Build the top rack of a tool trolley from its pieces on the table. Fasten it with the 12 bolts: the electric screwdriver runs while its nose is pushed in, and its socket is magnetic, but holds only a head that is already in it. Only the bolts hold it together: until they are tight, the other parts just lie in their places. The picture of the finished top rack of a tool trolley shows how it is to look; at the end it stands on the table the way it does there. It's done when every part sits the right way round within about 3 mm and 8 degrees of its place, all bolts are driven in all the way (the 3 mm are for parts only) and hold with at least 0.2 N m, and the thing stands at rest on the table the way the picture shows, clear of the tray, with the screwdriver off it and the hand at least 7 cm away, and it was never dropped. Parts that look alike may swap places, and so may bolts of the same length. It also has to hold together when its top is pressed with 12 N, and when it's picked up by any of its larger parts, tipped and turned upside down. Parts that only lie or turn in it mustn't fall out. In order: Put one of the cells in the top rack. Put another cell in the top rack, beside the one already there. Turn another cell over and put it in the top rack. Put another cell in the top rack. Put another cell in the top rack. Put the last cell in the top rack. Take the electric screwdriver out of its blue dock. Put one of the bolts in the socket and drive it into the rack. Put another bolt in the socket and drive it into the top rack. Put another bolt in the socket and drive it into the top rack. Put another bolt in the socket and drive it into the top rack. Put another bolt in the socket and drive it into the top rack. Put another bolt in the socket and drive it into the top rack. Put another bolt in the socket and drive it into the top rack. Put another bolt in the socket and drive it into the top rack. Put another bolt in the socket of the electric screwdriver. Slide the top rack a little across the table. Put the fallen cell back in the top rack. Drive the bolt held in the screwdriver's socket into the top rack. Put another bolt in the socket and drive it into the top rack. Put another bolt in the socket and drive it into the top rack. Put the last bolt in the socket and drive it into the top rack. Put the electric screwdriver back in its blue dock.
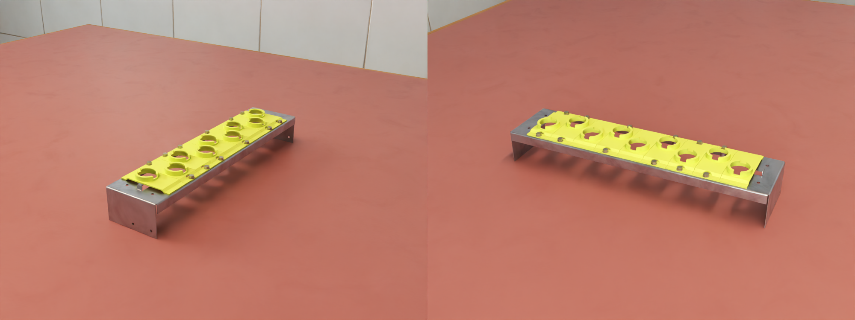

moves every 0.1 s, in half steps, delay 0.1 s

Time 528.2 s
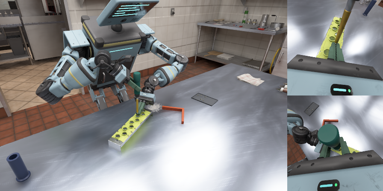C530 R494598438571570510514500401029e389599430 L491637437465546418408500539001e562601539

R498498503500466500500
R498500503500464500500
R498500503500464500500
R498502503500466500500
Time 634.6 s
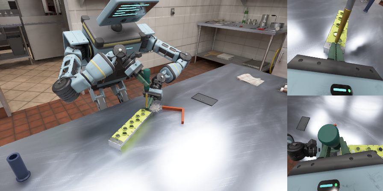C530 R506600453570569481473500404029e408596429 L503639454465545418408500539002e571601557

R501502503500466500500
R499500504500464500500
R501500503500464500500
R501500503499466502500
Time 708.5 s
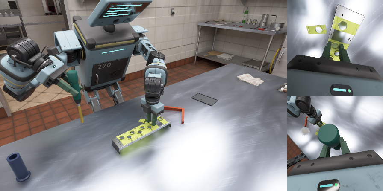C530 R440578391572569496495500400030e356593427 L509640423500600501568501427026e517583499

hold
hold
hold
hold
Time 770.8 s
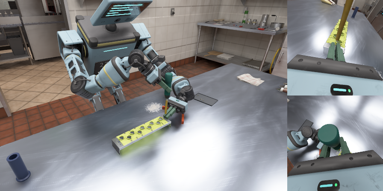C530 R531597434573569496495500400030e425599441 L528639433435528430427500568005e541622546

hold
hold
hold
hold
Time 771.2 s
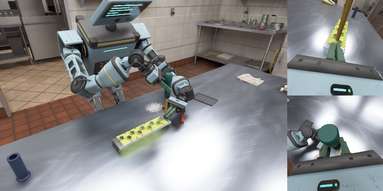C530 R531597434573569496495500400030e425599441 L528639433435528430427500568005e541622546

hold
hold
hold
hold
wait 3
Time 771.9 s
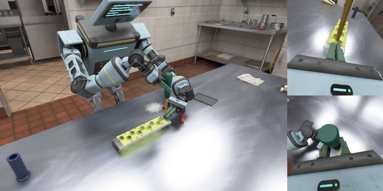C530 R531597434573569496495500400030e425599441 L528639433435528430427500568005e541622546

hold
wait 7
R501502498
hold
R502504501
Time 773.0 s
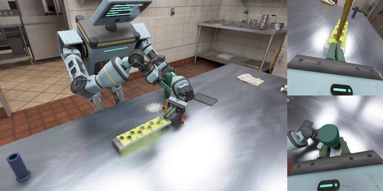C530 R531597434573569496495500400030e425599441 L528639433435528430427500568005e541622546

R503506502
R502508501
R500508500
R501506498
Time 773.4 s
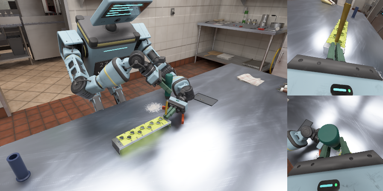C530 R532599434572569496495500400030e425599441 L528639433435528430427500568005e541622546

R501504498
R500504500
hold
hold
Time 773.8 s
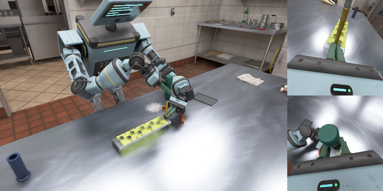C530 R532600434572569496495500400030e425600441 L528639433435528430427500568005e541622546

R501500498
hold
hold
hold
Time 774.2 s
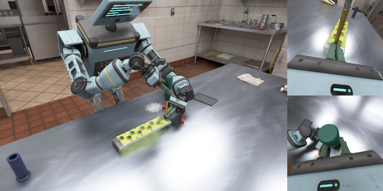C530 R532601434572569496495500400030e425600441 L528639433435528430427500568005e541622546

hold
hold
hold
hold
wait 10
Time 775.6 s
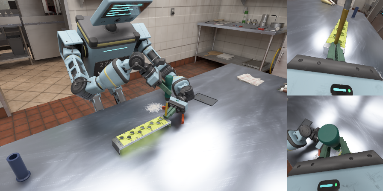C530 R532601434572569496495500400030e425600441 L528639433435528430427500568005e541622546

hold
hold
hold
hold
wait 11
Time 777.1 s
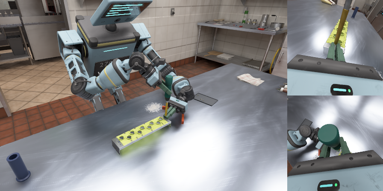C530 R532601434572569496495500400030e425600441 L528639433435528430427500568005e541622546

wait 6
L499510502503500499495
hold
L499510502
hold
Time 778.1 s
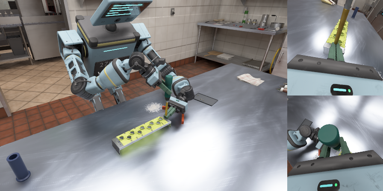C530 R532600434572569496495500400029e425600441 L528639433435528430427500568001e541622546

R501502498
hold
hold
hold
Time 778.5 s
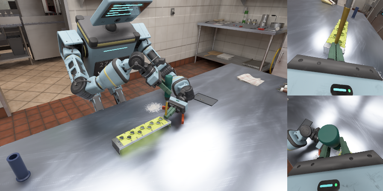C530 R532600434572569496495500400030e425600441 L528639433435528430427500568001e541622546

L499510502501502498500
hold
hold
hold
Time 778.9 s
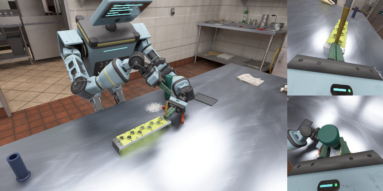C530 R532600434572569496495500400030e425600441 L528639433435528430427500568001e541622546

hold
hold
hold
hold
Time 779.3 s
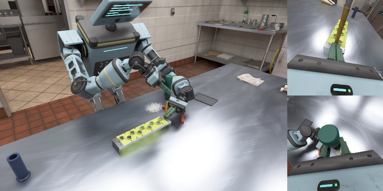C530 R532600434572569497495500400030e425600441 L528639433435528430427500568001e541622546

hold
R501504498
R501502498
hold
R501500498
hold
hold
R501498498
R501496498
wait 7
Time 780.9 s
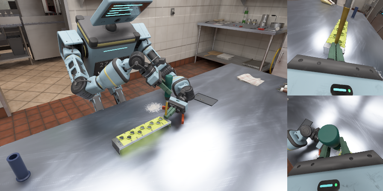C530 R532600434572569497495501400030e425600441 L528639433434528430427500568001e541622546

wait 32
L499508502
L499506502
hold
L499506502501500498514
L499506502501500498507
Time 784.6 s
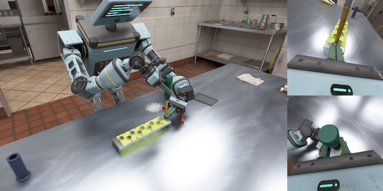C530 R532600434572569497495501400030e425600441 L528639433434528430427500568001e541622546

hold
hold
hold
R500500500
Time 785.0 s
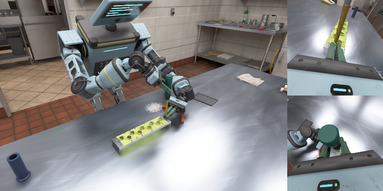C530 R532599434573569496495500400030e425600441 L528639433435528430427501568007e541622546

R500496500
R498490499
R497486498
R488486497 L500506500
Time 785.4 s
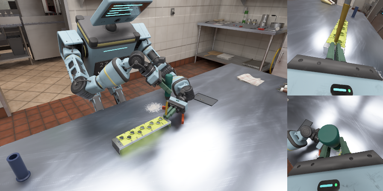C530 R532598434573569496495500400030e425599441 L528639433435528430427501568007e541622546

R477490494
R467496492 L500508500
R455500492
R451502494e455510484
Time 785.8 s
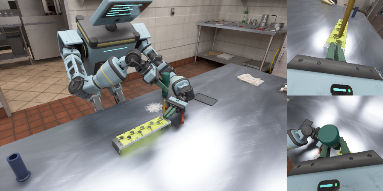C530 R527597433573569496495500400030e422599439 L528639433435528430427501568007e541622546

R453506495 L499510502503500499500
R463512497
R476516496
R487516498
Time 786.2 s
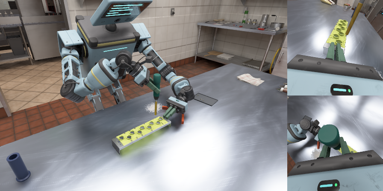C530 R517598432573569496495500400030e412602437 L528639433434528430427500568007e541622546

R494512498
R499506497
hold
hold
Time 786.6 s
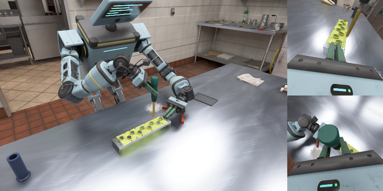C530 R515601431573569496495500400030e410604437 L528639433434528430427500568007e541622546

hold
hold
hold
hold
R500500500
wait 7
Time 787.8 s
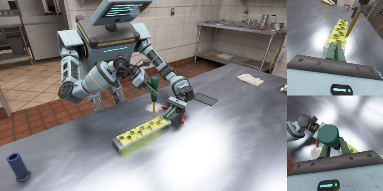C530 R515601431573569496495500400030e410604437 L528639433434528430427500568007e541622546

hold
hold
hold
hold
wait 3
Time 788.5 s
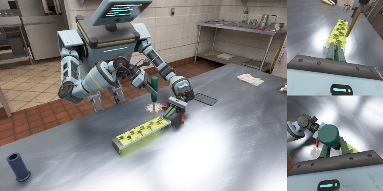C530 R515601431573569496495500400030e410604437 L528639433434528430427500568007e541622546

hold
hold
hold
hold
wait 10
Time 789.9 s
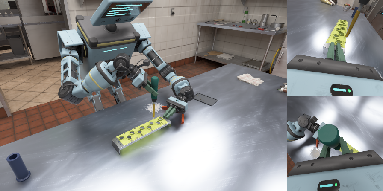C530 R515601431573569496495500400030e410604437 L528639433434528430427500568007e541622546

hold
hold
hold
hold
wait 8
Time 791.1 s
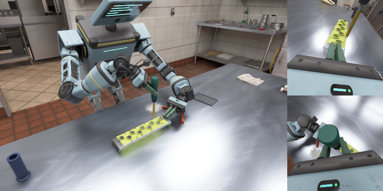C530 R515601431573569496495500400030e410604437 L528639433434528430427500568007e541622546

hold
hold
hold
hold
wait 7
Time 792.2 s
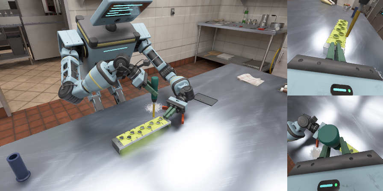C530 R515601431573569496495500400030e410604437 L528639433434528430427500568007e541622546

hold
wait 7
R500502500
R500508500
R498512499
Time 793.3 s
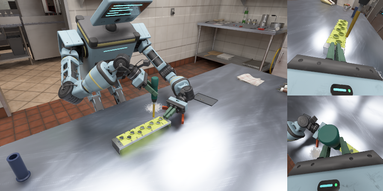C530 R515602431573569496495500400030e410604437 L528639433434528430427500568007e541622546

R498510499
R500504500
hold
hold
hold
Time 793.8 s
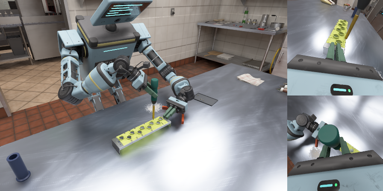C530 R515603431573569496495500400030e409606437 L528639433434528430427500568007e541622546

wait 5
R500500500
hold
R500502500
hold
R499502497
R499502497
R501502498
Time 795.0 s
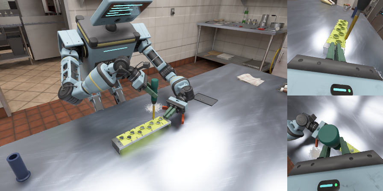C530 R515604431573569496495500400030e409606437 L528639433434528430427500568007e541622546

R502502501
R501502503
R498502503
R497500501
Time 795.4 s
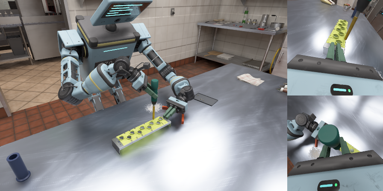C530 R515604431573569496495500400030e409606438 L528639433434528430427500568007e541622546

R497500498
R499502497
R502502497
hold
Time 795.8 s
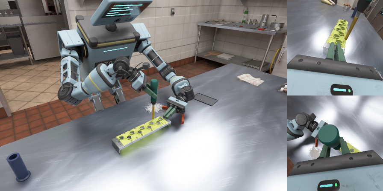C530 R515605431573569496495500400030e409606438 L528639433434528430427500568007e541622546

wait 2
R501500498
hold
R502502501
hold
R499500502
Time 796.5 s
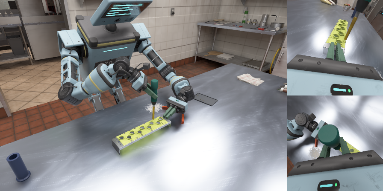C530 R515605431572569496495500400030e409606438 L528639433434528430427500568007e541622546

R497500501
R497500498
R499502497
R501502496
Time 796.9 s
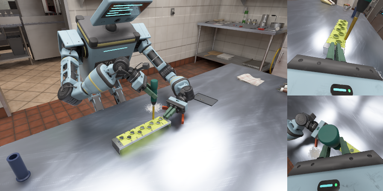C530 R515605431573568496495500400030e408607438 L528639433434528430427500568007e541622546

R502500497
R503500499
hold
R500500500
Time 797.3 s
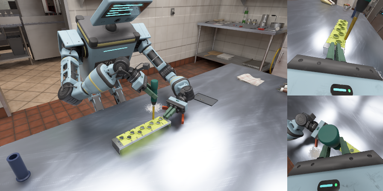C530 R515605431573569497495501400030e409606438 L528639433434528430427500568007e541622546

hold
hold
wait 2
Re517526521
hold
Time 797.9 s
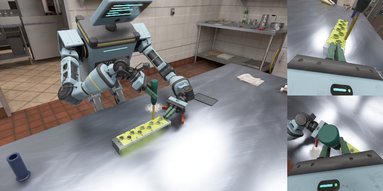C530 R515605431573569496495500400030e409606438 L528639433434528430427500568007e541622546

hold
hold
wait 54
R500504500
R500506500
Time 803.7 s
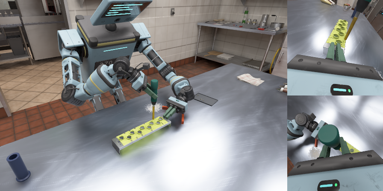C530 R515605431573569496495500400030e411610440 L528639433434528430427500568007e541622546

R500508500
R501510498
R501510498
hold
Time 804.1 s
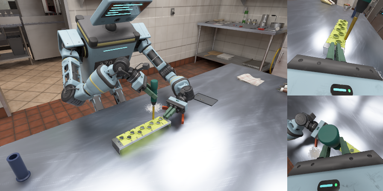C530 R515605431573568496495500400030e411610440 L528639433434528430427500568007e541622546

R501510498
hold
R501510498
R501510498
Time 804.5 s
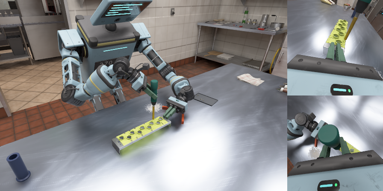C530 R515605431573568496495500400030e411610440 L528639433434528430427500568007e541622546

R501512498
hold
hold
hold
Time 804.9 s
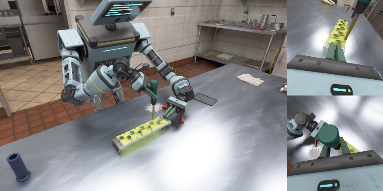C530 R515606431573568496495500400030e411610440 L528639433434528430427500568007e541622546

hold
R501512498
hold
hold
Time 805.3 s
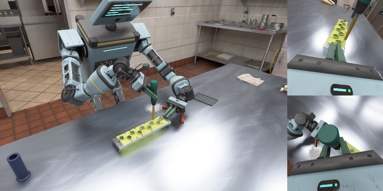C530 R515606431573568496495500400030e411610440 L528639433434528430427500568007e541622546

hold
hold
R501512498
hold
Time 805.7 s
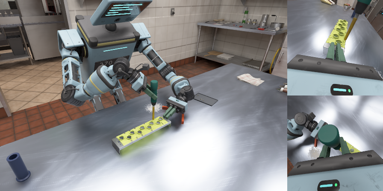C530 R515606431573568496495500400030e410611441 L528639433434528430427500568007e541622546

hold
hold
hold
R501512498
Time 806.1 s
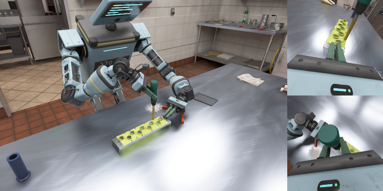C530 R515606431573568496495500400030e410611441 L528639433434528430427500568007e541622546

hold
hold
hold
R501512498
